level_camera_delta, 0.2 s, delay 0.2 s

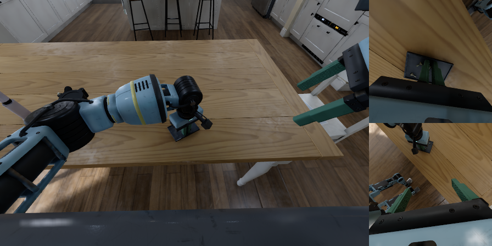R 246 203 205, -37 91 21, 48 0 88, 102. L 5 476 305, -2 100 1, -83 0 -56, 8. Base. Head -1 54. Camera 1252, 0 81 59, 100 0 0

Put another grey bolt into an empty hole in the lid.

R500500500 L489480502497495497492 B500500500
